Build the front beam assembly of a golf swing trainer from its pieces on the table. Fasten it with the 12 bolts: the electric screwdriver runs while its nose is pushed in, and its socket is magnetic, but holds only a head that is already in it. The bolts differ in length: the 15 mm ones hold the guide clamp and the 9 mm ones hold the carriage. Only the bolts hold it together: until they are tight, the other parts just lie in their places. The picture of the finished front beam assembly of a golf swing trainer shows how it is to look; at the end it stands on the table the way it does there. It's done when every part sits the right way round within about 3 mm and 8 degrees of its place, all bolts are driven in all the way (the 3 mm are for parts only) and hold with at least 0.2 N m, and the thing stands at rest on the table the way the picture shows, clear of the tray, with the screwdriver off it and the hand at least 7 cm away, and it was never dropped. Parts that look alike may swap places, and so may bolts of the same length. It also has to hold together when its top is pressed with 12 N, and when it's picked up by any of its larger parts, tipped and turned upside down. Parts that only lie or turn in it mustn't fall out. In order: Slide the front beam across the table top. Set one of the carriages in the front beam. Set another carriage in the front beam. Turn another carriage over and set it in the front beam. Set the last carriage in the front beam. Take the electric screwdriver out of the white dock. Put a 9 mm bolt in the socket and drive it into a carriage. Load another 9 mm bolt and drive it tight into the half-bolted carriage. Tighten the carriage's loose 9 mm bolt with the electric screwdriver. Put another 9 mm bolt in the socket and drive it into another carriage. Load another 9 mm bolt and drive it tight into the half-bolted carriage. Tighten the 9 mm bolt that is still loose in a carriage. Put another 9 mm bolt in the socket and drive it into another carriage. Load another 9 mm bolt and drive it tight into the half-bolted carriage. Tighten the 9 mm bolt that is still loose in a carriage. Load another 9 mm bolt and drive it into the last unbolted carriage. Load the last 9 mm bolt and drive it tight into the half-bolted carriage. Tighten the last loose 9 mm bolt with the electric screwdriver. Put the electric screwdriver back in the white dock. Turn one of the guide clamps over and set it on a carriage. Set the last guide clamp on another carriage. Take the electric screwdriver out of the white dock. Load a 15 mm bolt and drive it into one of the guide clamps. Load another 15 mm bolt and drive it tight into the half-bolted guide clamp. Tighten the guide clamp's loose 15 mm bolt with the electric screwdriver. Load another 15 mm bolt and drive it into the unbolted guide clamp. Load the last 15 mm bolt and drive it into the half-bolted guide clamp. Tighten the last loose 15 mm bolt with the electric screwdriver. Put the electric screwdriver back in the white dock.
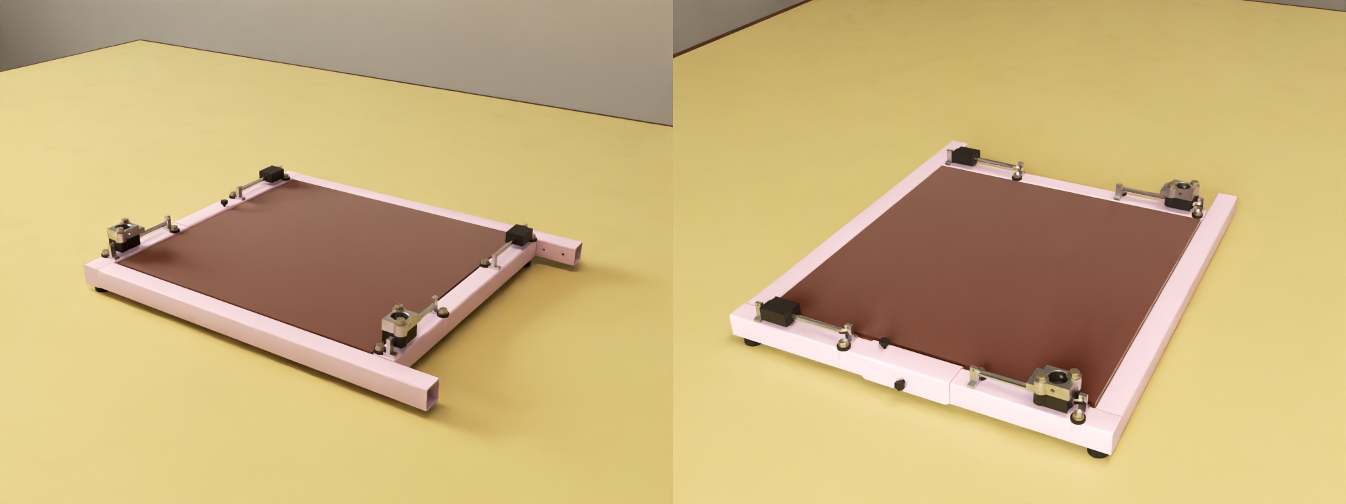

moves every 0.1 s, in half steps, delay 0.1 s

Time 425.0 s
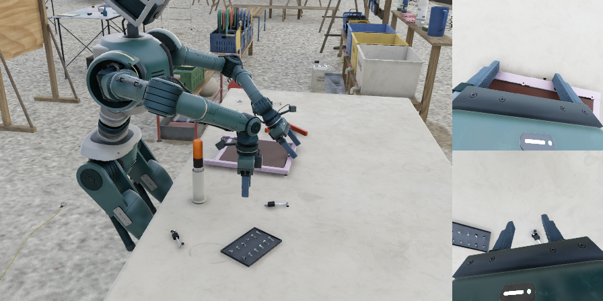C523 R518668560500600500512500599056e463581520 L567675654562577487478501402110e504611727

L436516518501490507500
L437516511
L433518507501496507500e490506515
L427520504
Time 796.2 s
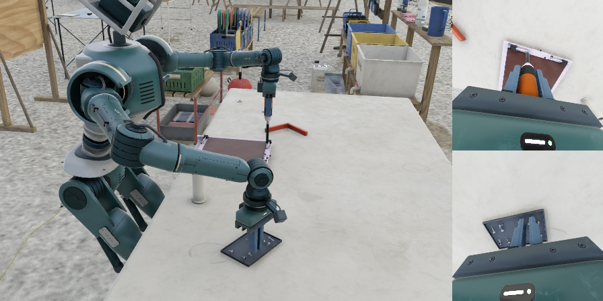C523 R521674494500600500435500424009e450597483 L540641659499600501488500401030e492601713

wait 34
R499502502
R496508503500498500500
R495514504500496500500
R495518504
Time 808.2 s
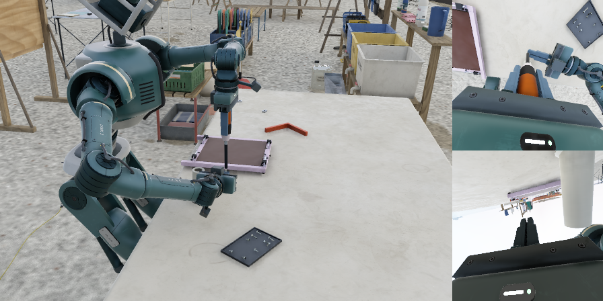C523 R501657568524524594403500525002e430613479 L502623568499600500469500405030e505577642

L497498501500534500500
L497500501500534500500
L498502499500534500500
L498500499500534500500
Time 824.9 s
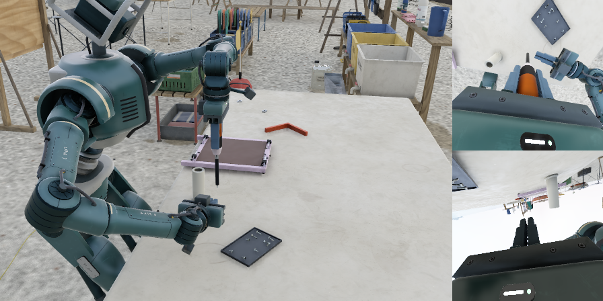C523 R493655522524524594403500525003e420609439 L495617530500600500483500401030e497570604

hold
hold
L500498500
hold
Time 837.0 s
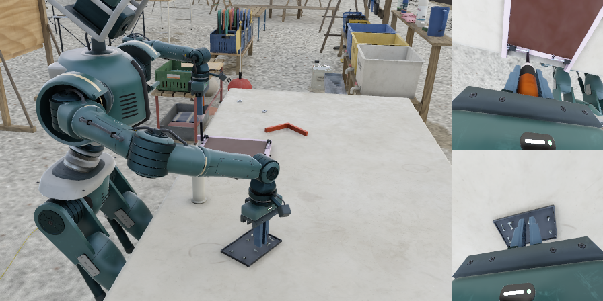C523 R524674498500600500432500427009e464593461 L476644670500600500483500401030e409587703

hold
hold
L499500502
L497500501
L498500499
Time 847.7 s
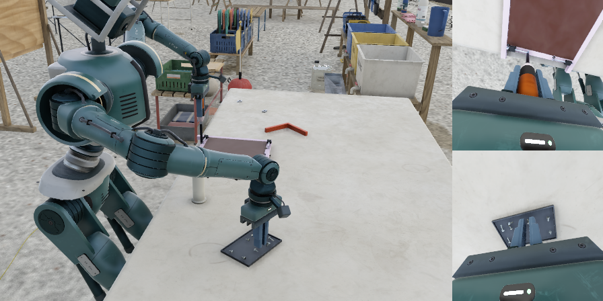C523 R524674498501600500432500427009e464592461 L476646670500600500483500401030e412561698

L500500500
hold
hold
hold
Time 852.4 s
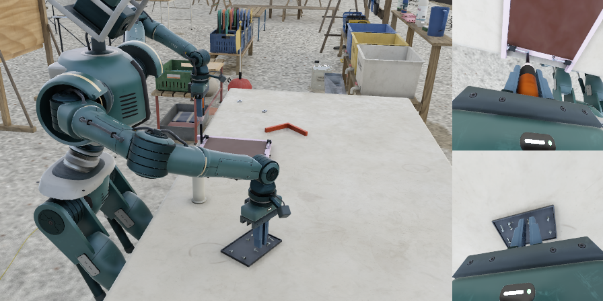C523 R524674498501600500432500427009e464592461 L476645670500600500483500401030e413561698

hold
hold
hold
hold
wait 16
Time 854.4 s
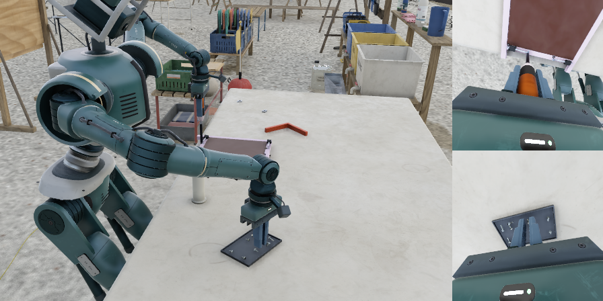C523 R524674498501600500432500427009e464592461 L476645670500600500483500401030e413561698

hold
hold
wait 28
R500502500
R499506502 L499500502500498500500
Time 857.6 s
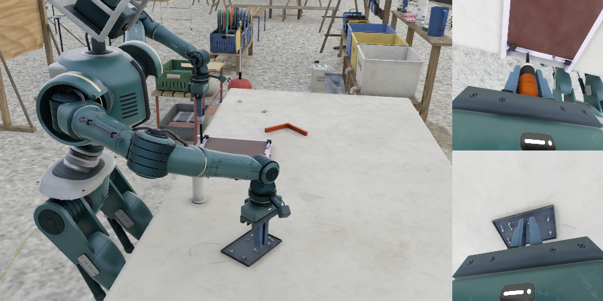C523 R524674498501600500432500427009e464592461 L476645670500600500483500401030e413561698

R499512502 L499496502500496500500
R501516503 L500492500500494500500
R500518504502502501500 L500482500
R498520504 L499472497502496501500
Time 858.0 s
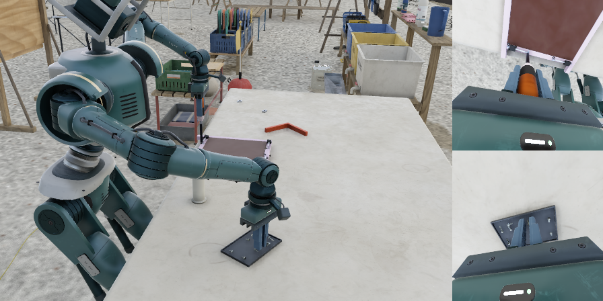C523 R524676499500600500432500427009e465594462 L476645670500600500486500401030e412561698

R499518502 L499472497
R499516502 L501474498500498500500
R499512502 L500480500
R498508499 L500488500
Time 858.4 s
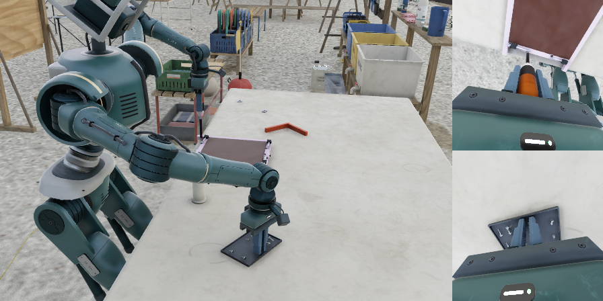C523 R524680499500600500431500427009e465596463 L476639670500600500488500401030e410560697

R499506497 L500494500
hold
R500502500
R500502500500500500491
hold
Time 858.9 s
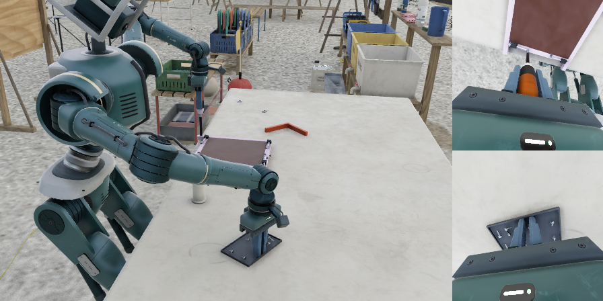C523 R524681499500600500431500427009e465596463 L476638670500600500488500401030e410560697

hold
hold
hold
hold
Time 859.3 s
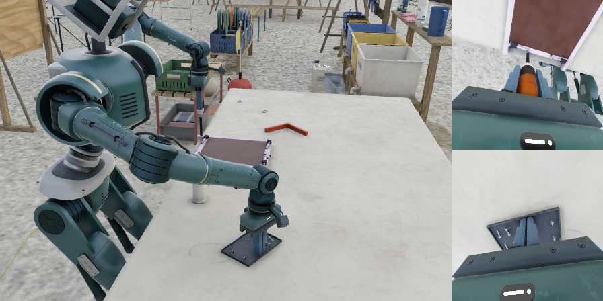C523 R524681499500600500431500427002e465596463 L476638670500600500488500401030e410560697

hold
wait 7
Le496526507
Le492546514
Le494552515
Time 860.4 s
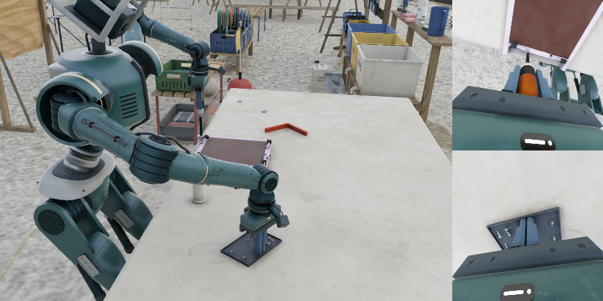C523 R524681499500600500431500427002e465596463 L476638670500600500488500401030e409565699

Le497550514
Le498550512
Le500548509
Le501546507
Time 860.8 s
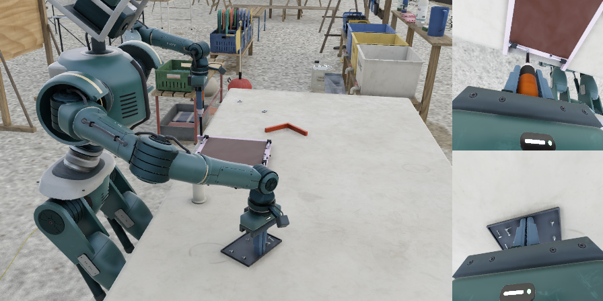C523 R524681499500600500431500427002e465596463 L476638670500600500488500401030e408575701

Le501546507
Le502542505
Le503542504
Le505542503
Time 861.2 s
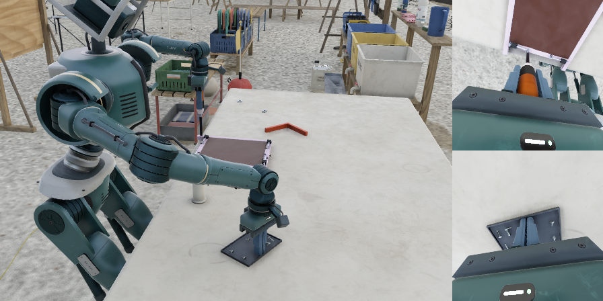C523 R524681499500600500431500427002e465596463 L476638670500600500488500401030e408584702

Le505542503
Le506540501
Re500498500 Le506540501
R500500500 L502494496e509532500
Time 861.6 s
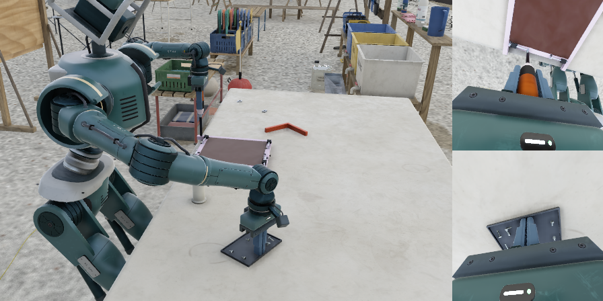C523 R524681499500600500432500427002e465597462 L476638669500600500488500401030e409593703

R500494500 L502486488
R496484503505504498500 L501476473
R491470509514512496500 L506462455
R485460519525520495500 L509448441
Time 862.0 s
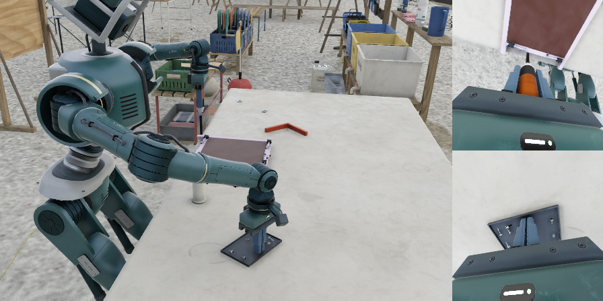C523 R523677500502600505429504430002e463595460 L476633664500600500488500401030e415594704

R477454526538530498500 L509438430
R471450532547536498500 L511438422
R468448537553540499500 L511444417499502502500
R467452539557540504500 L513456414
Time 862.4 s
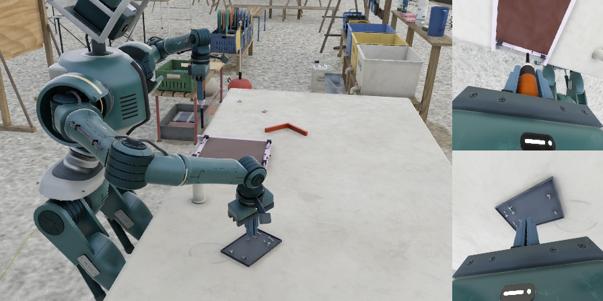C523 R517667507508593535414525455002e451595450 L478621648500600500488500401030e435589704

R462460541560538507500 L515468410
R458472543561536510500 L514482407e608460465
R455480549561534513500 L514492403500502500500
R455484550561530517500 L514498403
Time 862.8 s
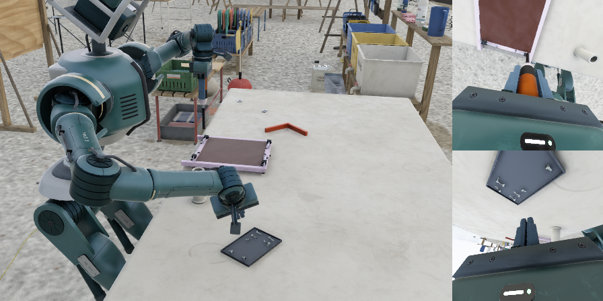C523 R509660516517571568405530493002e437600443 L481616628500600501487501401030e460581697

R454484548562528520500 L512500397
R456488544561524522500 L513498396
R458492539557518522500 L514498394
R466496534549514519500 L515498392498502499500
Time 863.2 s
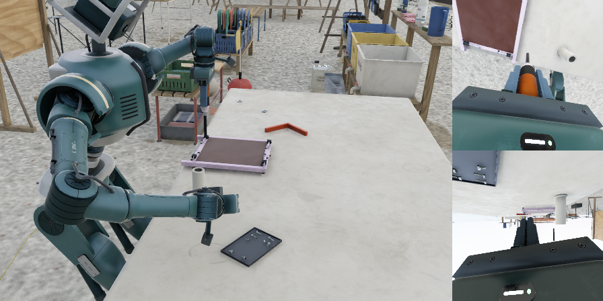C523 R499657526523539589403511520002e427609441 L484616606499600501486501401030e481574679

R474498522535510515500 L517498393
R483500514523506508500 L517498393
R492500507512502504500 L518500396e547478400
R498500504 L515500397
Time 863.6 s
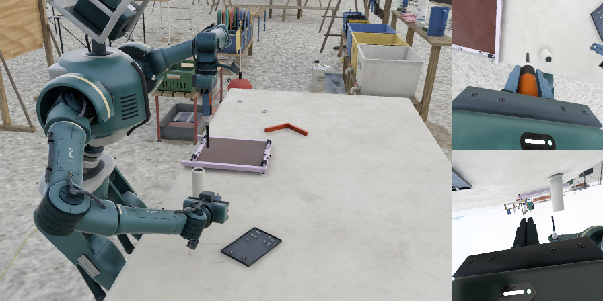C523 R496657529525523594403500526002e423614442 L487616583499600501485501401030e495569657

L515500397498502499500
L515500397e519482401
L517498398
L518498399
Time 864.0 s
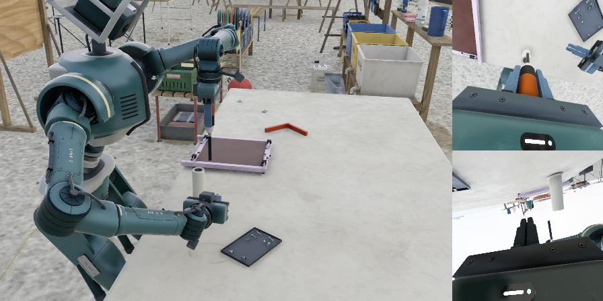C523 R496657529525523594403500526002e424614442 L490616561499600501485501401030e500565635

L518500400
L516500399498502499500
L514502403
L513506416
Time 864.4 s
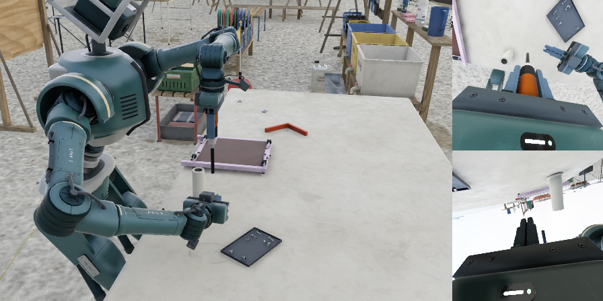C523 R496657529525523594403500526002e424614442 L492616539499600501484501401030e499565614

L515510438
L516514463
L510518485
L506518497
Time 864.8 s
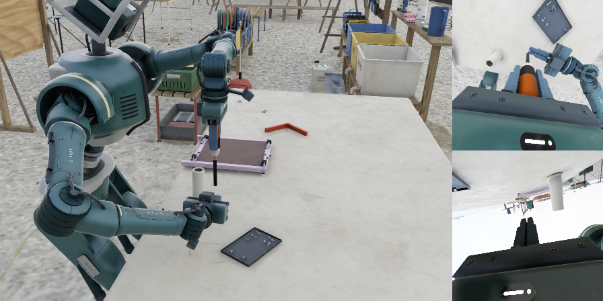C523 R496657529525523594403500526002e424614442 L495620530500600500484500401030e497568605

L504512500
L503506499
hold
hold
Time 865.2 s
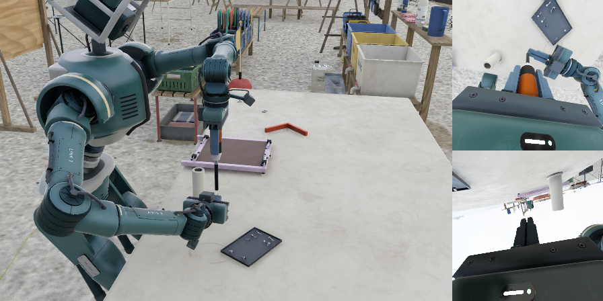C523 R496657529525523594403500526002e424614442 L495622530500600500484500401030e498569605

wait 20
L502504501
L504512497
hold
L503500499
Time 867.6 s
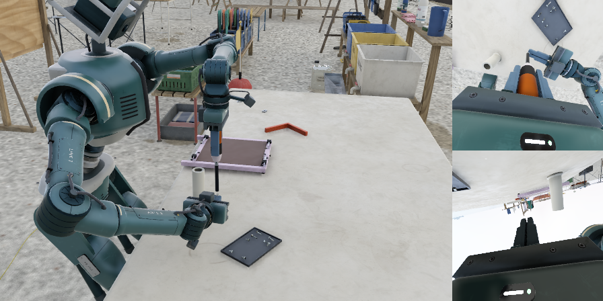C523 R496657529525523594403500526002e424614442 L496623530500600500484500401030e498569604

L502496501500510500500
L502498501500522500500
L502500501500532500500
L499500502500534500500
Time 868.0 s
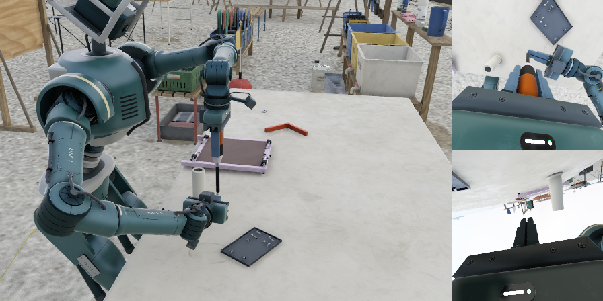C523 R496657529525523594403500526002e424614442 L496623530500600500473500404030e498570604

L498500504500534500500
L497502501500534500500
L498502499500534500500
L498500499500534500500
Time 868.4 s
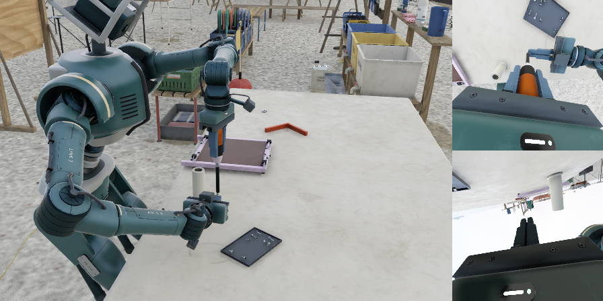C523 R496657529525523594403500526002e424614442 L496624530500600500449500414030e498571605

L501500498500534500500
L501502498500534500500
L503502499500534500500
R500498500 L504502502500534500500
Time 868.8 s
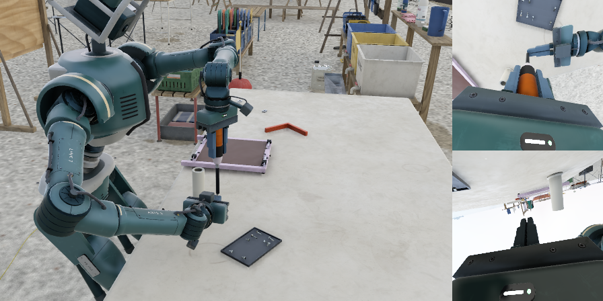C523 R496657529525524594403500526002e424614442 L496624530500600501429500430030e499572604

L503502504500534500500
L500500504500534500500
L498500504500534500500
L496502503500534500500
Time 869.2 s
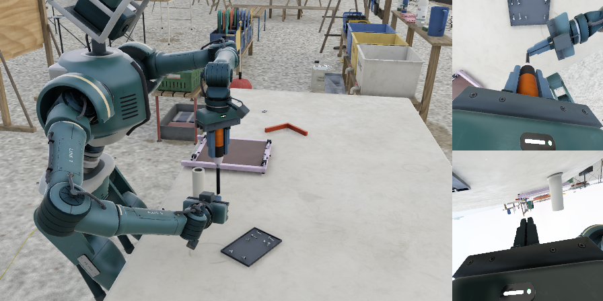C523 R496657529525524594403500526002e424613442 L496624530500600500413500450030e499573605

L497502501500534500500
L498500499500534500500
L498500499500524500500
L501500498
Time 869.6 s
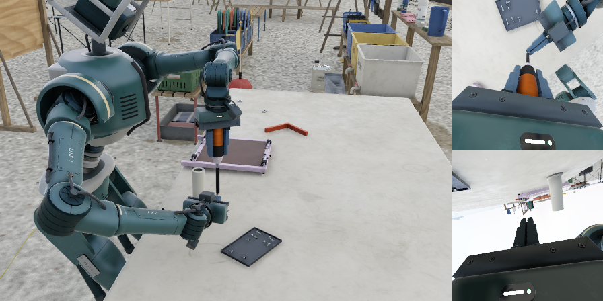C523 R496657529525524594403500526002e424613442 L496624530500600500404500473030e499574605

L501500498500486500500
L501500498500458500500
L500500500500440500500
L500500500500434500500
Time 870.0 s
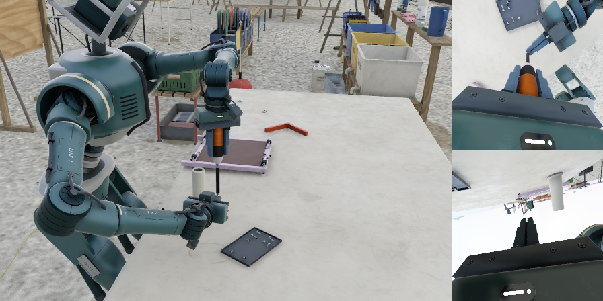C523 R496657529525524594403500526002e424613442 L496624530500600501410500456030e499573605

L498500499500432500500
L499500497500434500500
L499502497500436500500
L500502500500434500500
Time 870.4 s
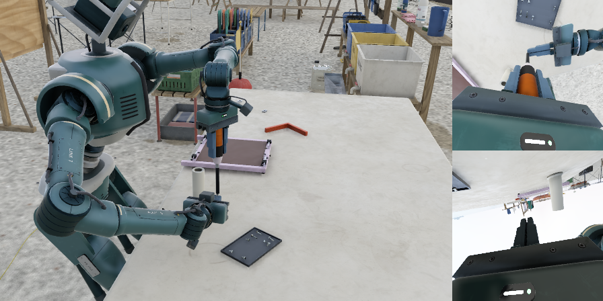C523 R496657529525524594403500526002e424613442 L496624530500600500447500415030e498572604

L500500500500434500500
L500500500500434500500
L500500500500456500500
L498500499500490500500
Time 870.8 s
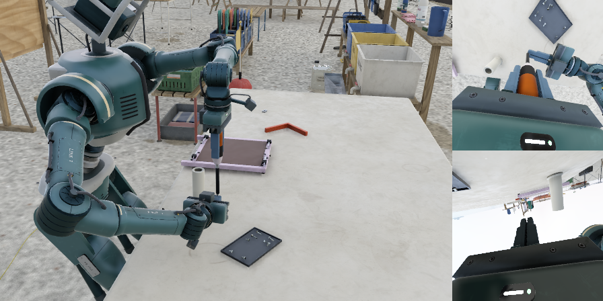C523 R496657529525524594403500526002e424613442 L496624530499600500486500401030e498570605

L500500500500508500500
hold
L500500500
hold
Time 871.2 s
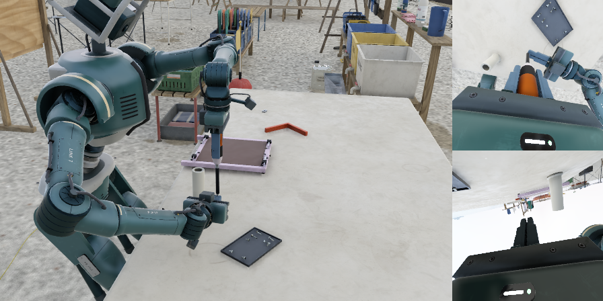C523 R496657529525524594403500526002e424613442 L496624530499600500484500401030e498570605

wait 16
L499500502500508500500
L499502502500520500500
L499500502500530500500
L498500499500534500500
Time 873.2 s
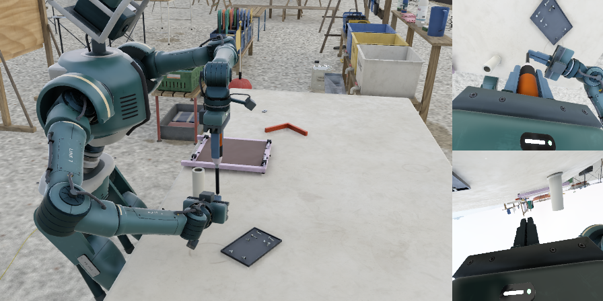C523 R496657529525524594403500526002e424613442 L496624530500600500474500403030e498571605

L498500499500534500500
L499500497500534500500
L500500500500534500500
L503500499500534500500
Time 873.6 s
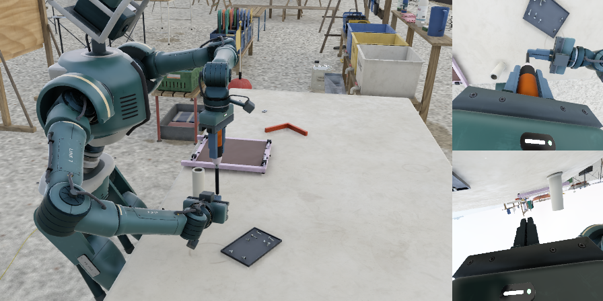C523 R496657529525524594403500526002e424613442 L496624530500600500450500413030e498572604

L504500502500534500500
L503500504500534500500
L502502505501534498500
L500500504501534498500
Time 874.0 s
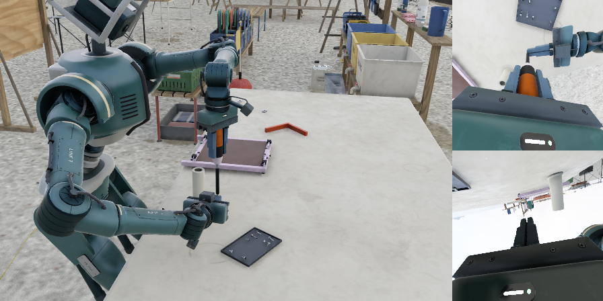C523 R496657529525524594403500526002e424613442 L496624530499600500430499428030e499573605

L498500504501534498500
L497500501503534499500
L498502499503534499500
L499502497503534499500
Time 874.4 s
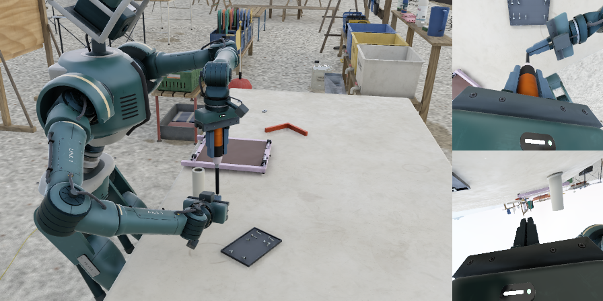C523 R496657530525524594403500525002e424613442 L496624530500600500414500449030e499573605

L501500498502534501500
L503500499500534500500
L503500499500528500500
L501500503
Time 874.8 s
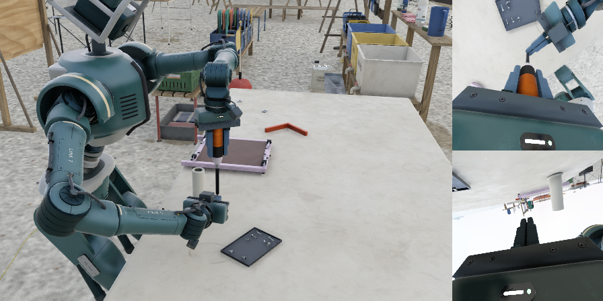C523 R496657529525524594403500526002e424613442 L496624530500600500404500472030e499574604

L501500503500490500500
L501500503500462500500
L499502502501442498500
L498502499501434498500
